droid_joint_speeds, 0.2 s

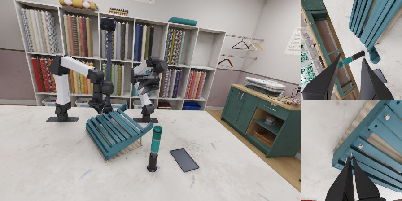R joints 67 3 101 73 99 79, 157 -28 116, 17 -3 -99, 20 98 1, 6. L joints -28 -46 105 87 48 30, 193 223 289, 68 -40 -62, -38 53 -76, 44. Camera 990 135 556, -91 18 -37, 15 98 11

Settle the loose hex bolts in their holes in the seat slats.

[0.00, 0.00, 0.00, 0.00, 0.00, 0.00, 1.00, 0.00, 0.00, 0.00, 0.00, 0.00, 0.00, 0.41]
